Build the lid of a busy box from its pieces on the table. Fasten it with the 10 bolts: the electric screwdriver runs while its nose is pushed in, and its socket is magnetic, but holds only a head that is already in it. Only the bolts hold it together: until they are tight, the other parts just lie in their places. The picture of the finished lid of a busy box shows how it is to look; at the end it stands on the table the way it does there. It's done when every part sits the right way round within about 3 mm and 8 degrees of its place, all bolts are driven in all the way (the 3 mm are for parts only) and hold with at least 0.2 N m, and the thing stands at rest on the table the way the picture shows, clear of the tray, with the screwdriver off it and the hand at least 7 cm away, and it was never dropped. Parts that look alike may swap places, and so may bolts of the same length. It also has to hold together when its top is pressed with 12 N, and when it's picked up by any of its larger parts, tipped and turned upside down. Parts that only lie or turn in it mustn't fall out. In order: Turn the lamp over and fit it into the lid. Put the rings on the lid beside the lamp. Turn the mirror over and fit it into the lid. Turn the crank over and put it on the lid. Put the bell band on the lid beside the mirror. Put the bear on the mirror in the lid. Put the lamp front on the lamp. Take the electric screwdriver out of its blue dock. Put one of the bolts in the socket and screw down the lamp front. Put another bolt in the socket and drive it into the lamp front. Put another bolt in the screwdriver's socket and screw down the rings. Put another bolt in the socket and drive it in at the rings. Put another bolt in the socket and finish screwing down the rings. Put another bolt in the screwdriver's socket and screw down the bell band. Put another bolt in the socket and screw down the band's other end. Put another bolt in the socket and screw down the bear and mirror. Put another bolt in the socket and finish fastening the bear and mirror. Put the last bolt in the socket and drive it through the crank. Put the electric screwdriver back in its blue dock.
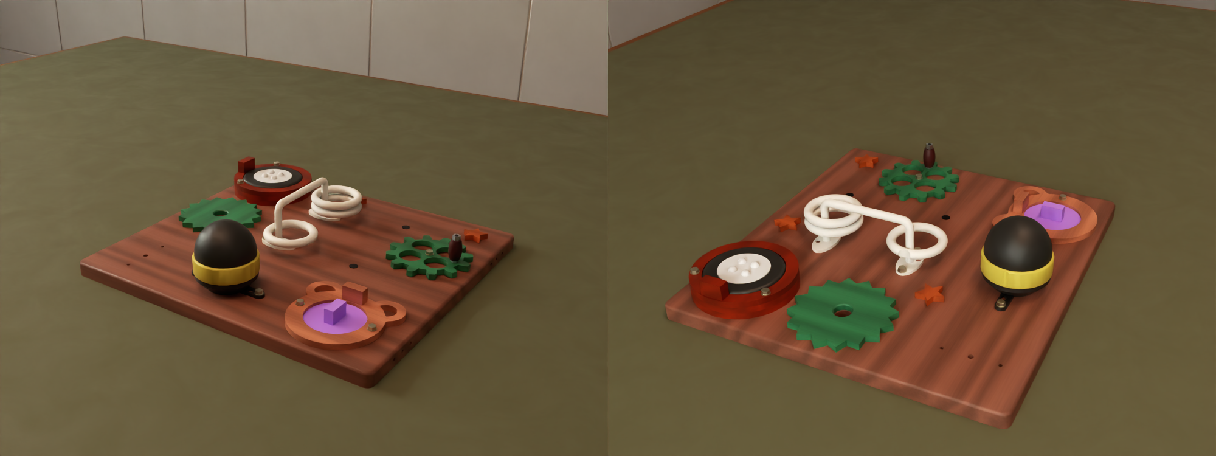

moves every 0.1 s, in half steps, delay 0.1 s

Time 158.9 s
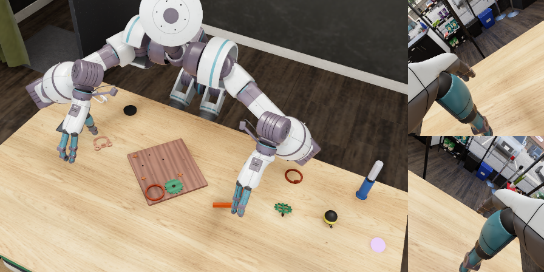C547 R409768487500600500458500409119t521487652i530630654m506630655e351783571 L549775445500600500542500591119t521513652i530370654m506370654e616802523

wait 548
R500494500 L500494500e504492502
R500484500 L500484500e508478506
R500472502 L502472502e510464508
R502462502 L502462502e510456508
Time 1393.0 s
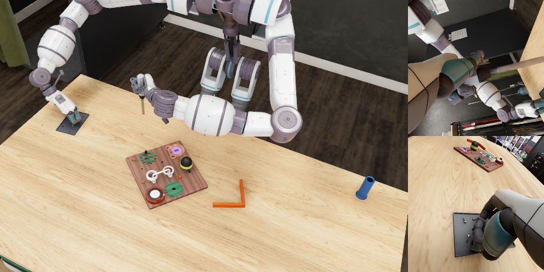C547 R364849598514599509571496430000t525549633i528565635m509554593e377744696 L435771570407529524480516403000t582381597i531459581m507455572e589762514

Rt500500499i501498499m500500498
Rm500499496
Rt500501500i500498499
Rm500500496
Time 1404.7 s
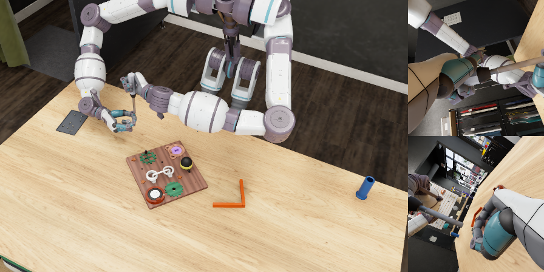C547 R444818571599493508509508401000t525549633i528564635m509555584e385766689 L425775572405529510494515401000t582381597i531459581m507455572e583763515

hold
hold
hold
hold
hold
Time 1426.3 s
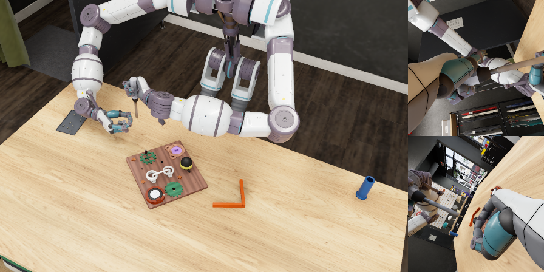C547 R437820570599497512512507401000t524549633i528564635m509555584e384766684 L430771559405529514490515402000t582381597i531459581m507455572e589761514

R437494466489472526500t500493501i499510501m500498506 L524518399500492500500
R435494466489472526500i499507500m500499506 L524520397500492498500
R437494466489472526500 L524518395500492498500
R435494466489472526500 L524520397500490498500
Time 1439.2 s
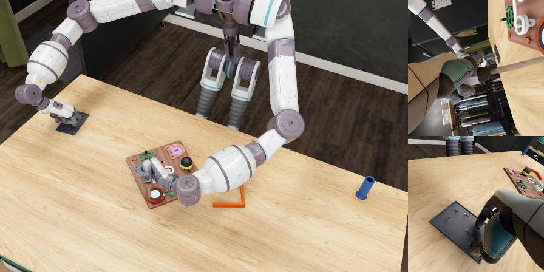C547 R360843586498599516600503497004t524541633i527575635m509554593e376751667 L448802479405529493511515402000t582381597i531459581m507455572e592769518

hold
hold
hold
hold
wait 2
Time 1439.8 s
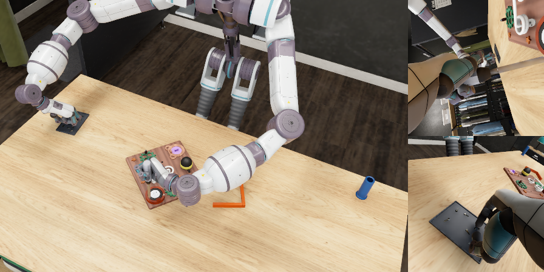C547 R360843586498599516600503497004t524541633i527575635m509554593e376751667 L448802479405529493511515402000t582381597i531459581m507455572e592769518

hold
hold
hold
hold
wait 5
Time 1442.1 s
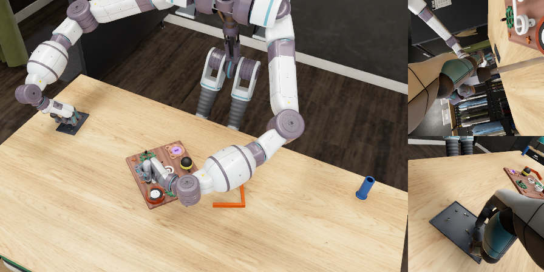C547 R360843586498599516600503497004t524541633i527575635m509554593e376751667 L448802479405529493511515402000t582381597i531459581m507455572e592769518

R498512512 L500508502
R497518516498498500500 L500512502
R498520514 L500512500
R500520508 L500508500
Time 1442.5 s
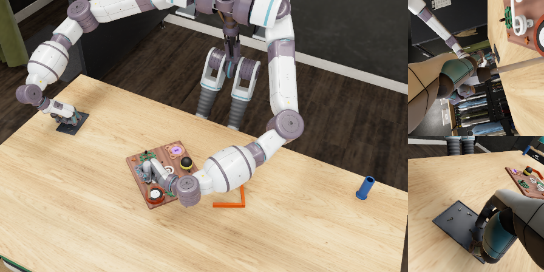C547 R360846588498599516600503498004t524541633i527575635m509554593e376751669 L448804480405529493511515402000t582381597i531459581m507455572e591770518

R500516502
R502514500
R500508500
R500506502
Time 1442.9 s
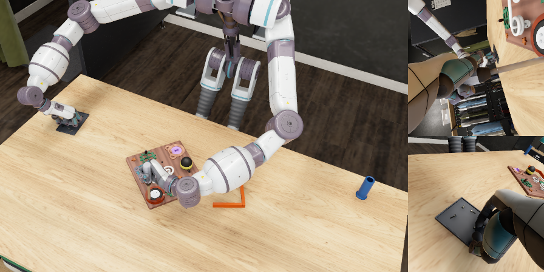C547 R360849589498599515600502498003t524541633i527575635m509554593e377752668 L448805479405529493512515402000t582381597i531459581m507455572e591770519

L502500500
hold
Ri500500501 L500500500
hold
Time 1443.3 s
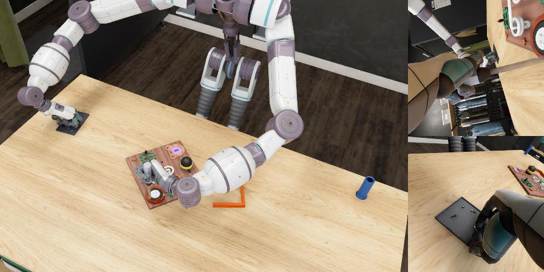C547 R360849589498599515600503498003t524541633i527575635m509554593e377752668 L449805479405529493512515402000t582381597i531459581m507455572e591770519

hold
L498500500
hold
Ri499501501
L500502500
hold
hold
L500504500
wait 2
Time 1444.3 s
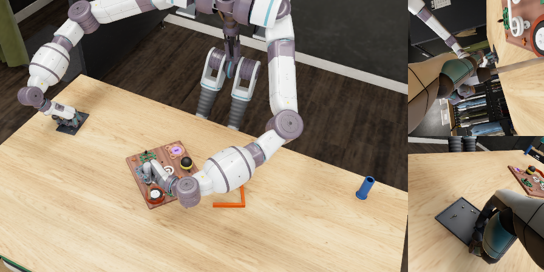C547 R360849589498599515600502498003t524541633i527575635m509554593e377752668 L449805479405530493512515402000t582381598i531459581m507455572e591770519

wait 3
Ri499502502
hold
Rt500500501
hold
hold
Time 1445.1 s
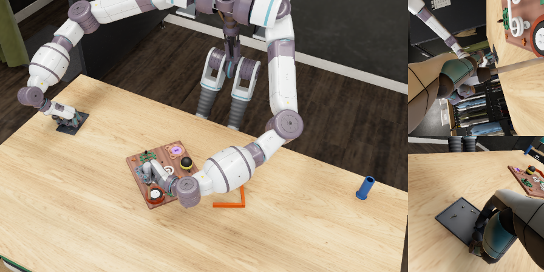C547 R360849589498599515600502498003t524541633i526576635m509554593e377752668 L449805479405530493512515402000t582381598i531459581m507455572e591770518

hold
Rt500500499
hold
hold
Ri499502501
Rt500500501
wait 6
Rt500499500
Ri499502501
hold
hold
hold
hold
hold
Ri499503501
hold
hold
hold
hold
Ri499502502
L498502500
L498498500
Ri499502502 L500494500
L500494500
hold
Ri499501501 L498502500
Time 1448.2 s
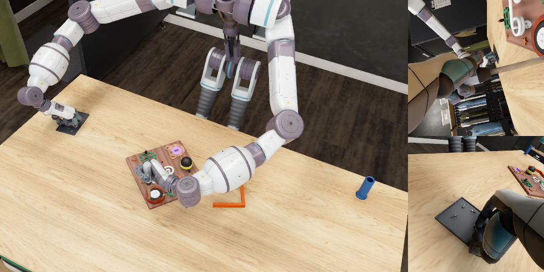C547 R360849589498599515600502498004t524541633i526576636m509554593e377752668 L448804480405529493511515402000t582381598i531459581m507455572e591770518

hold
L498502498
L500500498
L500500498
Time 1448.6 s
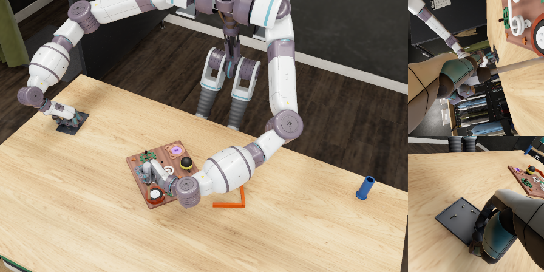C547 R360849589498599515600502498004t524541633i526575636m509554593e377752668 L448805479405529493511515402000t582381598i531459581m507455572e591770519

hold
L500500500
L500500502
hold
Ri500501501
L498500502
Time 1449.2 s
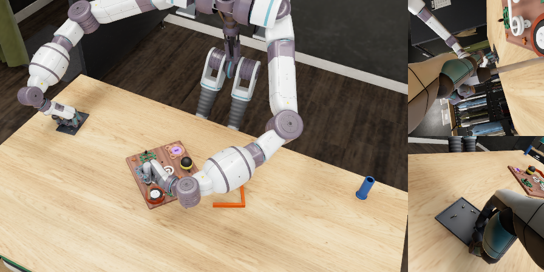C547 R360849589498599515600502498004t524541633i526575636m509554593e377752668 L448805479405529493512515402000t582381598i531459581m507455572e591770519

L498502502
hold
L500502498
Ri499501501 L500502498
L500504500
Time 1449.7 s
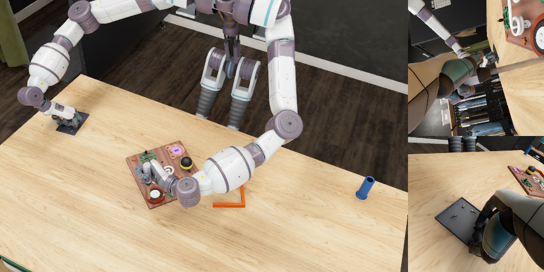C547 R360849589498599515600502498004t524541633i527575635m509554593e377752668 L448805479405529493512515402000t582381598i531459581m507455572e591770519

hold
hold
hold
hold
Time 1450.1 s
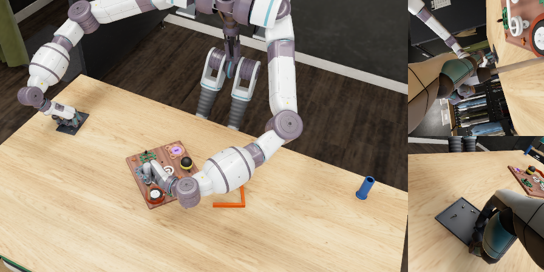C547 R360849589498599515600502498004t524541633i526575635m509554593e377752668 L448806480405529493511515402000t582381598i531459581m507455572e591770519

hold
hold
hold
hold
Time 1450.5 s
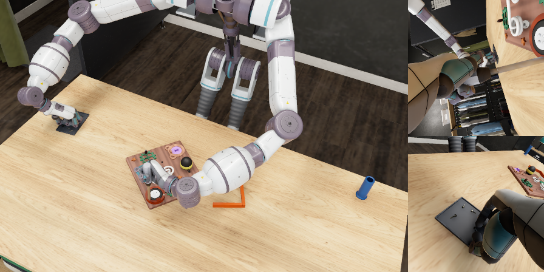C547 R360849589498599515600502498004t524541633i526575635m509554593e377752668 L448806480405529493511515402000t582381598i531459581m507455572e591770519

hold
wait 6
Rt500502500i500498500
Rt500505500i501495500 L500504500
L500506500
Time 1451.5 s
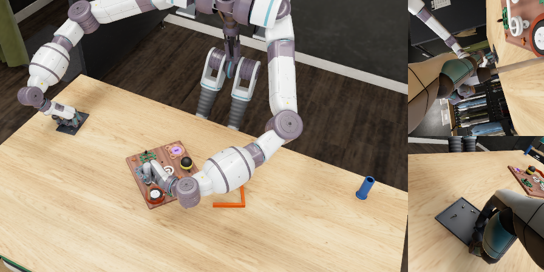C547 R360849589498599515600502498002t524542633i527574635m509554593e377752668 L448806479405529493511515402000t582381598i531459581m507455572e591770519

Rt500504500i501495500 L500506500
Rt500503500i500496500 L498504500
Ri500496500 L500504500
Rt500503501i500497501 L500506500
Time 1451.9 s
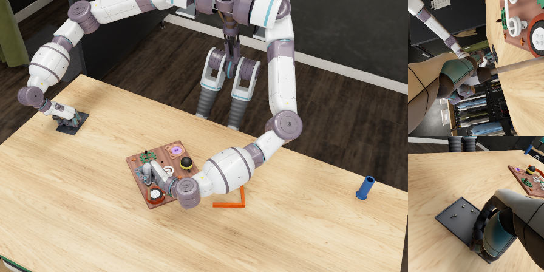C547 R360849589498599515600503498000t524547633i528568635m509554593e377752668 L448807479405529493511515402000t582381598i531459581m507455572e590771519

Rt500503501 L500506500
Rt500504500 L500508500
Rt500501499i500498499m500500499
Rt500501499i500497499m500500497 L498508500
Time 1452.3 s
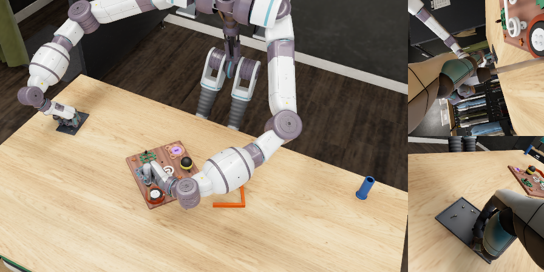C547 R360849589498599515600503498000t524550633i528566636m509554593e377752668 L448807480405530493511514402000t582381598i531459581m507455572e590771519

Rm500499496 L500508500
Rm500500496
R500500500m500500496 L500508498
R500496500
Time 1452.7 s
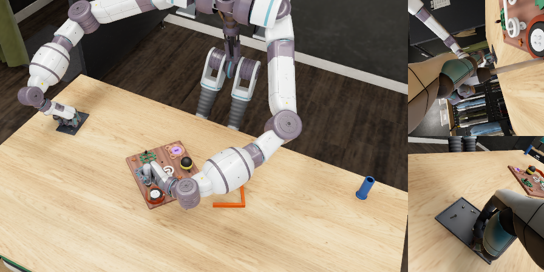C547 R360849589498599515600503498000t524549633i528565635m509554588e377752668 L448807480405530493512514402000t582381598i531459581m507455572e590771519

R498488500m500501497
R500472502504502498500
R508446506512510498500 L502508500
R518424511520516499500
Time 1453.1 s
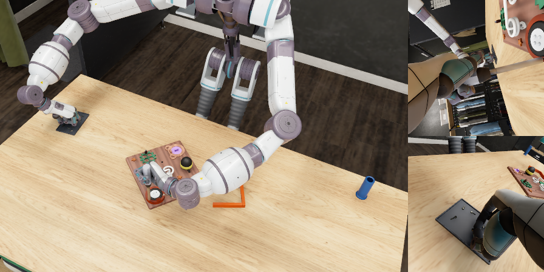C547 R360845589498598517600502497000t524549633i528565636m509555585e376750669 L448808479405530493512515402000t582381598i531459581m507455572e590770519

R523410517524520499500
R527410519528522497500
R533424523530524495500 L500508500
R543440529530524493500
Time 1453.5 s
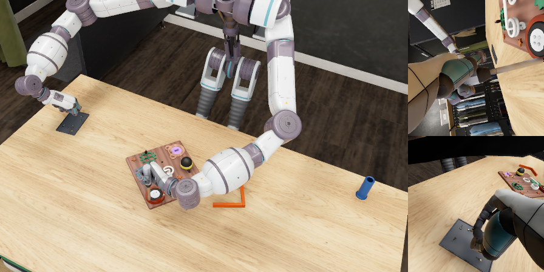C547 R365827594503594534599503483000t524549633i528565636m509555584e374743674 L448808479405530493512515402000t582381598i531459581m507455572e590771519

R551454540530524491500t501503499
R558466550528524489500e497474538
R566482556528524487500
R572492559528524487500 L500508502
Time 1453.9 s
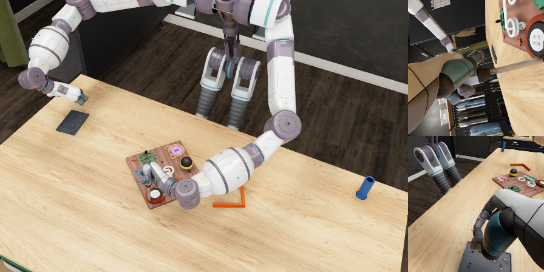C547 R377818603514585550595503468000t524549633i528565636m509555584e373738682 L448808479405530493512515402000t582381598i531459581m507455572e589770519

R576502563528524487500
R578506565528524487500 L500508500
R578504565526524487500
R578504561527524485500
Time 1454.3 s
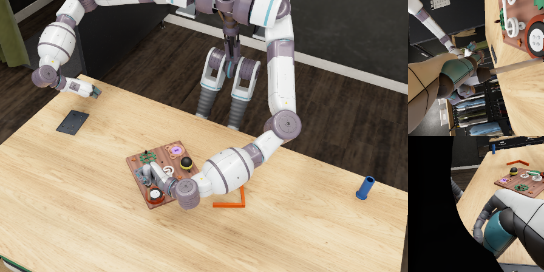C547 R393817616529572563589504454000t524549633i528565636m509555584e374735692 L448808479405530493512515402000t582381598i531459581m507455572e589771519

R576504547527524485500
R573508527527524483500 L502510500
R568508500525524483500
R561510474523526481500 L500510500
